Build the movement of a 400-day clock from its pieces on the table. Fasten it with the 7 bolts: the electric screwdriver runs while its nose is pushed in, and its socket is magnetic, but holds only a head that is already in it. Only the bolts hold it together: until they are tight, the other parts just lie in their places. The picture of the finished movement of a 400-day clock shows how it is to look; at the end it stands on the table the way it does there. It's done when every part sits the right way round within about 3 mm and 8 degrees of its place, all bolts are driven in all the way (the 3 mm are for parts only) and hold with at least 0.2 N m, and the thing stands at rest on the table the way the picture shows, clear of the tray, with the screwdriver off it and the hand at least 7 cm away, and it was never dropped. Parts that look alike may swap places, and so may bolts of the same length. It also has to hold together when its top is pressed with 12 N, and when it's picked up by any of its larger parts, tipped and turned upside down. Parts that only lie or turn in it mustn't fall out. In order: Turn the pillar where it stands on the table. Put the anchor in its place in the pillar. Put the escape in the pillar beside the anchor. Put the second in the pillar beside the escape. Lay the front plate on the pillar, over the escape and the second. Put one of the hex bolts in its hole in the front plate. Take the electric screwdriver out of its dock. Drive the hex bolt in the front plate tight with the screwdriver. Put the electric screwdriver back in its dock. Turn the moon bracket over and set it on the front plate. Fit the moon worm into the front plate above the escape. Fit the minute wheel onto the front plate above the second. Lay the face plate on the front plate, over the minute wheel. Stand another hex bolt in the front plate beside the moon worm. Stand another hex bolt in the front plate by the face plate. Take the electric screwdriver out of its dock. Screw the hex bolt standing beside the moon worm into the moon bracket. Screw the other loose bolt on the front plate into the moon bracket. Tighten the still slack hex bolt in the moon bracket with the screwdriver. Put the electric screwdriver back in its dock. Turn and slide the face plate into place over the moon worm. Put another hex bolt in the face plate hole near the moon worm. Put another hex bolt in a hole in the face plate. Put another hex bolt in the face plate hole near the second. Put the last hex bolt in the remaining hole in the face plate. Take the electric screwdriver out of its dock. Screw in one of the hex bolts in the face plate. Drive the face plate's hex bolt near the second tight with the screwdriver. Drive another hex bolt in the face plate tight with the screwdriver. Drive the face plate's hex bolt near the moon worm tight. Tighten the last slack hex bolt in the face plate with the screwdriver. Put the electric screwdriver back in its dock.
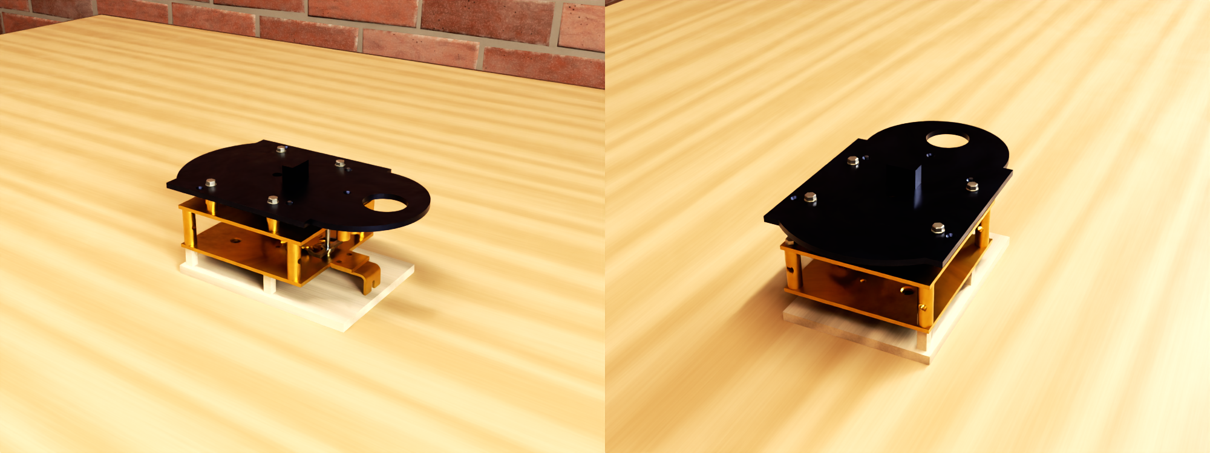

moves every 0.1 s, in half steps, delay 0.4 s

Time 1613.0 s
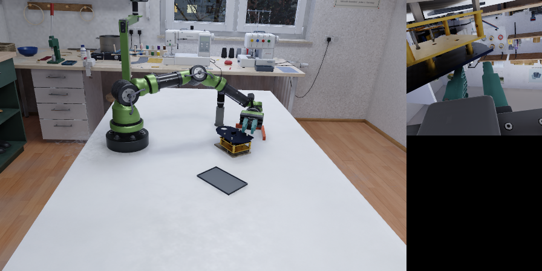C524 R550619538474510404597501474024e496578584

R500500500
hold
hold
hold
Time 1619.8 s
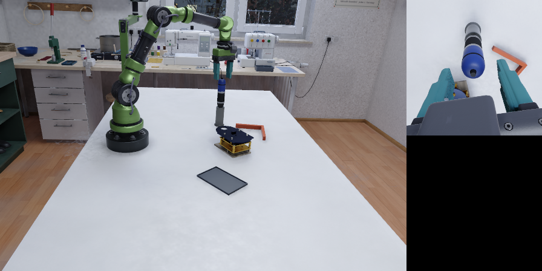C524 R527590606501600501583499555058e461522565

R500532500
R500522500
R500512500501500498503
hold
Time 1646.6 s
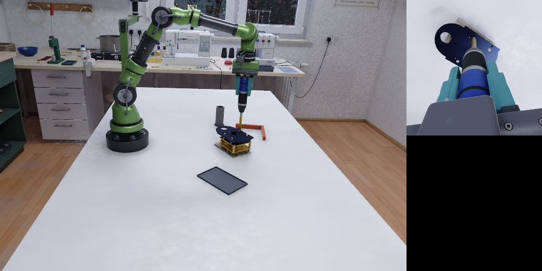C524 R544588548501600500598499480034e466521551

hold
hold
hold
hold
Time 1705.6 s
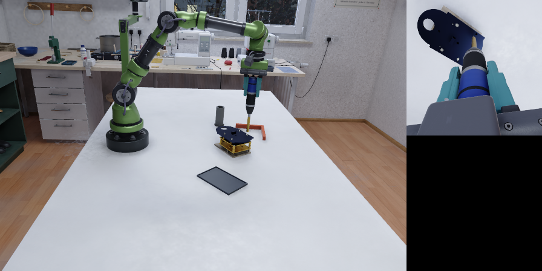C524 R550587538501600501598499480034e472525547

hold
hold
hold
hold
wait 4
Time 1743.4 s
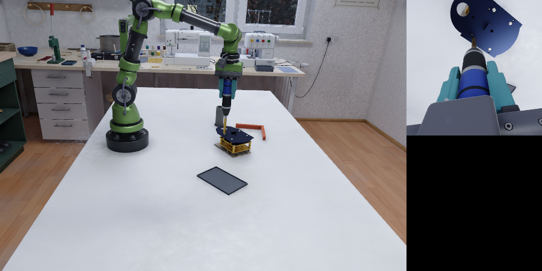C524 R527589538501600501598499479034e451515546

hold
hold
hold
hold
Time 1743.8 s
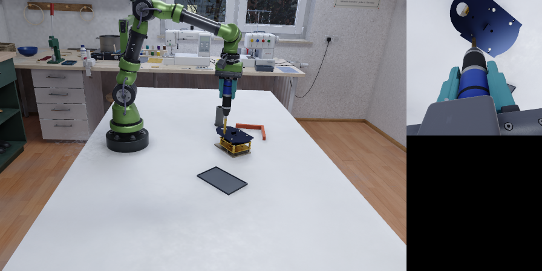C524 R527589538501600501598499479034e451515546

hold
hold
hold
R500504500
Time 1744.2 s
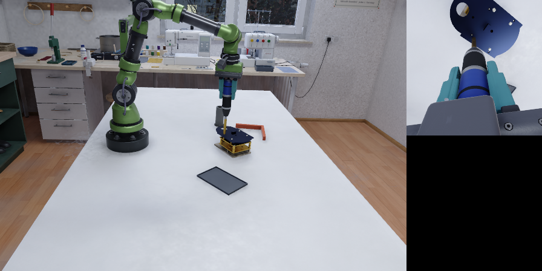C524 R527589538501600501598499479034e451515546

R500506500
hold
R500508500
hold
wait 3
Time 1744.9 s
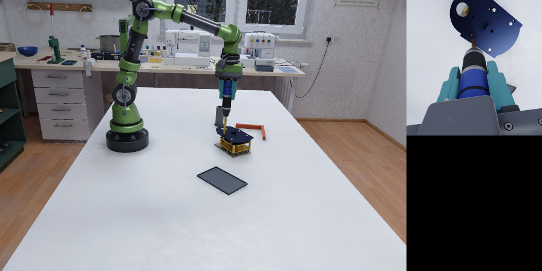C524 R527589538501600501598499479034e452515546

hold
hold
hold
hold
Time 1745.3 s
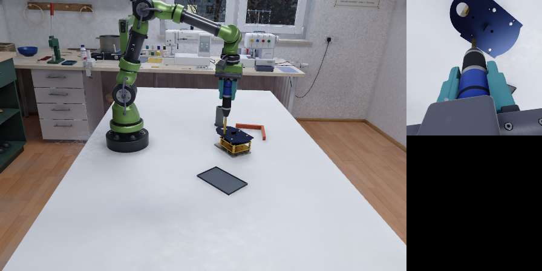C524 R527590538501600501598500479034e452515546

hold
hold
hold
R500508500
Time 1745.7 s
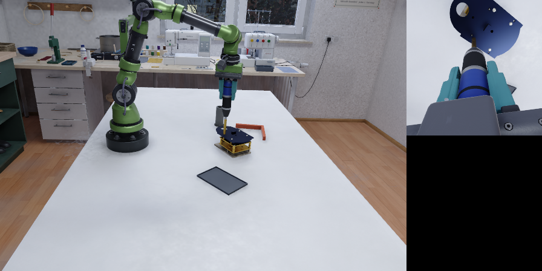C524 R527590538501600501598500479034e452515546

R500510500
R500510500
R500510500
R500510500
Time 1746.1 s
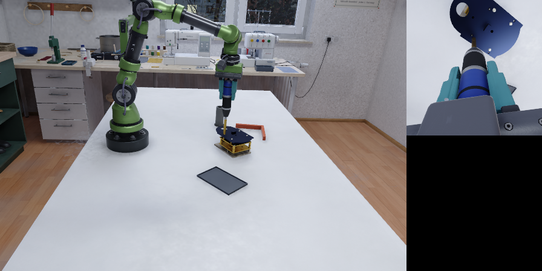C524 R527590538501600501598500479034e452515546

hold
R500510500
hold
R500510500
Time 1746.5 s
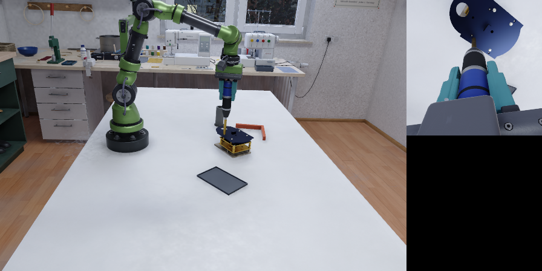C524 R527590538501600501598500479034e452515546

hold
hold
hold
hold
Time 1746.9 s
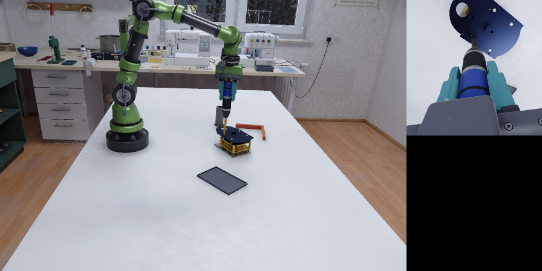C524 R527591538501600501598500479034e452515546

hold
hold
R500510500
hold
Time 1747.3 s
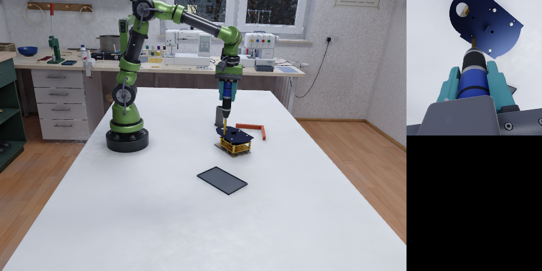C524 R527591538501600501598500479034e452515546

hold
hold
hold
R498510499
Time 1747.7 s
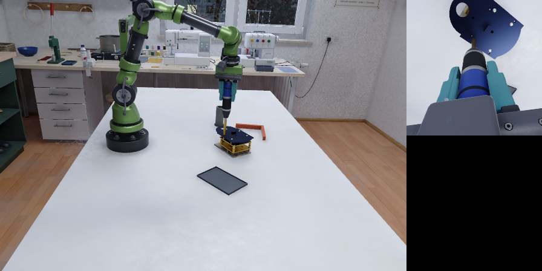C524 R527591538501600501598500479034e452515546

hold
hold
hold
hold
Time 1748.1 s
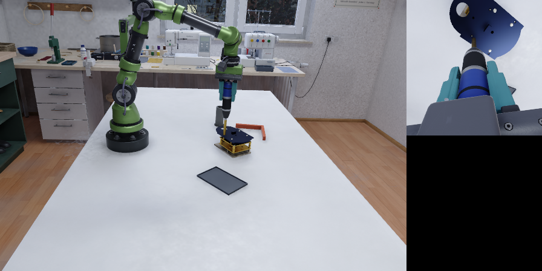C524 R527591538501600501598500480034e452515546

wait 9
R500508500
R501498498500496500500
R498492496501494498500
R494496495502494494500
R489498492504494491500
R484498488508496486500
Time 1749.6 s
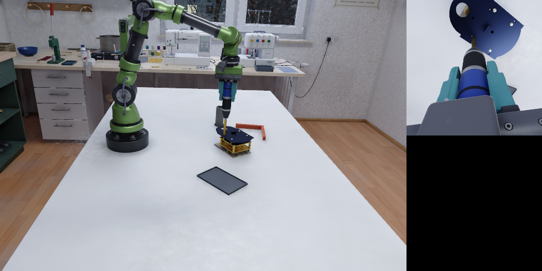C524 R527591538501600501598500480034e452515546

R478500486511500481500
R478502486511500481500
R484500491508500486500
R496496499502500497500
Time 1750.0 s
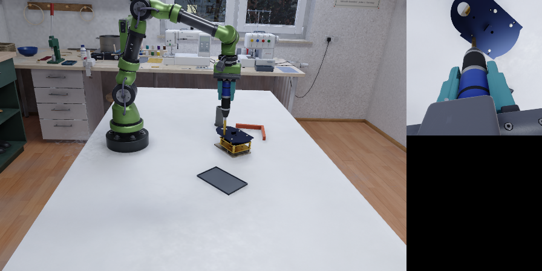C524 R526590537506600505599495484034e446514545

R506494505496500505500
R515492511493500513500
R521490512491500516500
R524490515490500517500
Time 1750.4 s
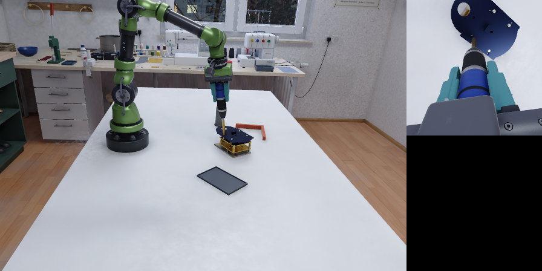C524 R521591534517598511597485483034e439513544

R521492512491500513500
R510496507495500506500
R503498502
hold
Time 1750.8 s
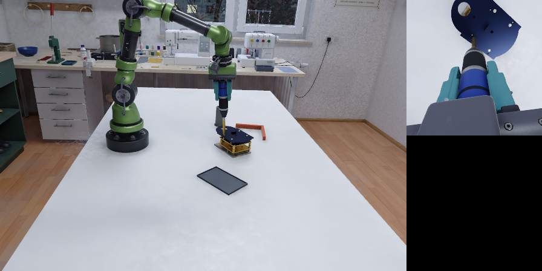C524 R525589537507600505599494484034e448514545

hold
hold
hold
hold
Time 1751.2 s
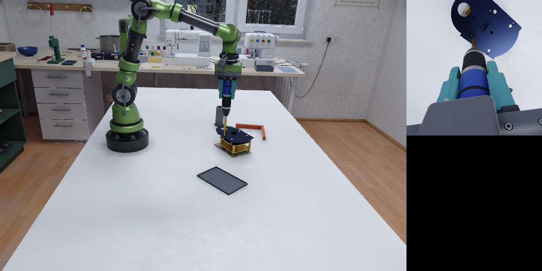C524 R527589538502600502599498484034e450515545

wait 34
R500496500
R498490499
R500478500
R506462505
R521454512499502502500
R540458524499504502500
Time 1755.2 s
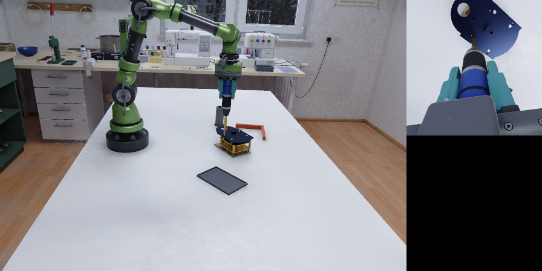C524 R527588538502600502599498484034e450515545

R554472534499504502500
R559494541499504502500
R552510538499504502500
R536516526500504500500
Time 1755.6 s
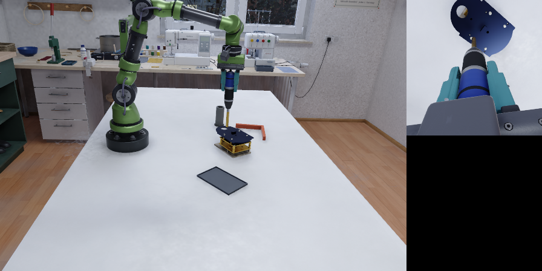C524 R532580541502600502598499483034e454516546

R521514512
hold
R502500501
hold
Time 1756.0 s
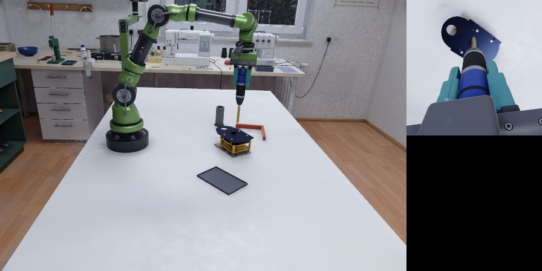C524 R542581548500600501598500480034e465520549

hold
hold
hold
hold
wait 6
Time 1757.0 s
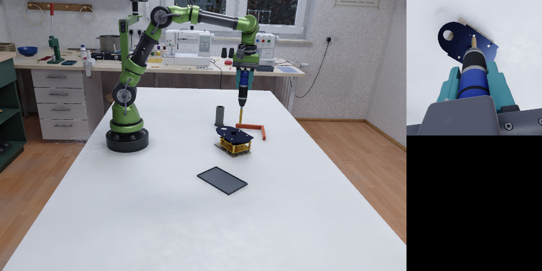C524 R543582549501600501598500480034e465521549

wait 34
R500500500
R500510500
R500522500
R500528500
R500524500
R500512500
R500502500
hold
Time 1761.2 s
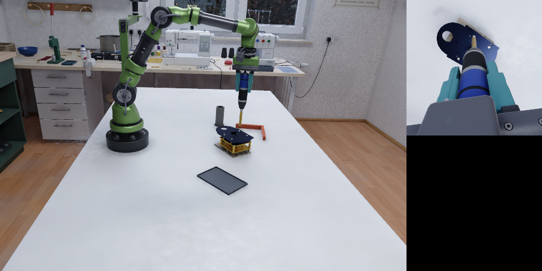C524 R543586549501600501598500480034e466521549

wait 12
R503500500499500502500
hold
hold
hold
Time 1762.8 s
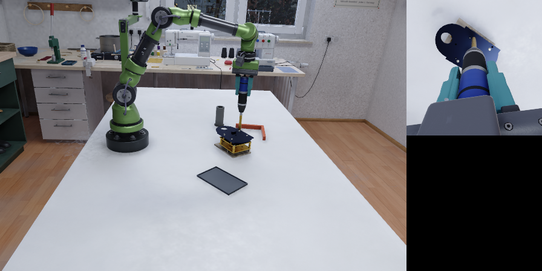C524 R543588549501600501598500480034e466521549

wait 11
R500502500
R500508500
R500510500
R500506500
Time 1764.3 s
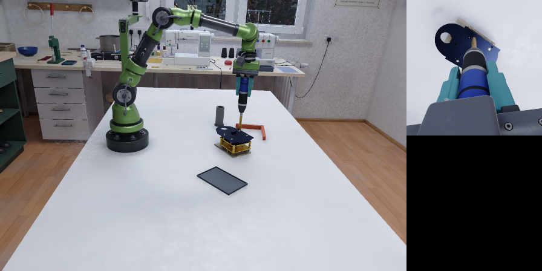C524 R544589548500600501598500480034e467522549

hold
hold
hold
hold
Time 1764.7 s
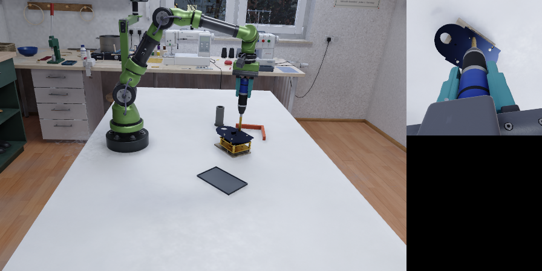C524 R544590548500600501598500480034e467522549

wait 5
R500504500
R500506500
R500508500
R500510500
R500510500
R500510500
R500510500
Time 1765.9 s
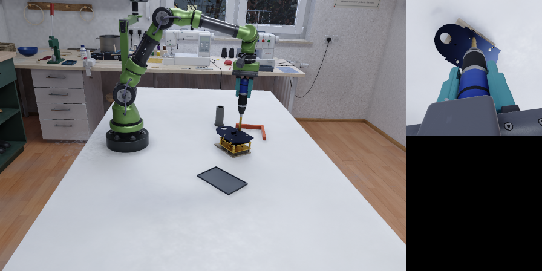C524 R544590548500600501598500480034e467522549

R500510500
R500510500
R500510500
hold
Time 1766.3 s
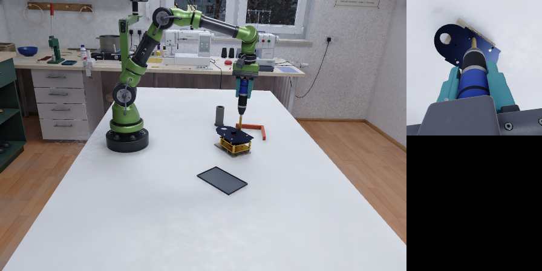C524 R544591548500600501598500480034e467522549

hold
R500510500
hold
hold
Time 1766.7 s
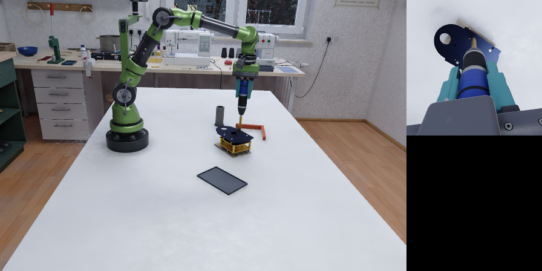C524 R544591548500600501598500480034e467522549

R500510500
hold
R502510501
hold
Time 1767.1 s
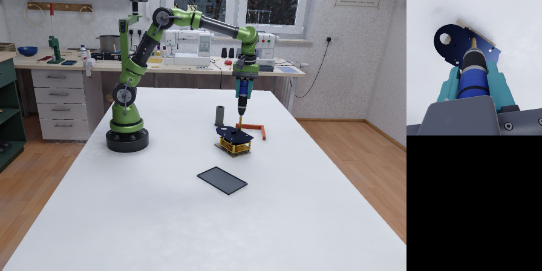C524 R544591548500600501598500480034e467522549

hold
hold
hold
R500512500
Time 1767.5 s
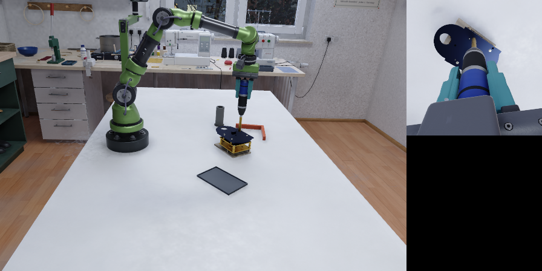C524 R544591549500600500598500480034e467522549

hold
hold
hold
hold
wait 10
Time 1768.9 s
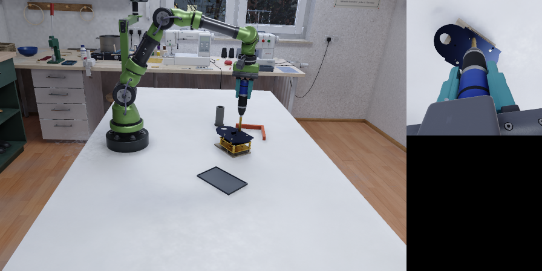C524 R544591549500600500598500480034e467522549

R500508500
R500500500500496500500
R498494499501494498500
R495496496504492495500
R490498493506494492500
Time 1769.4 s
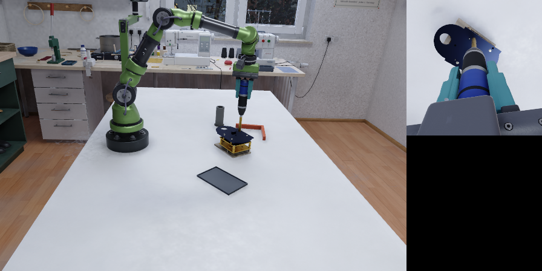C524 R544591549500600500598500480034e467522549

R483500490509496484500
R478500486511500481500
R477500484511500481500
R482500487511500485500
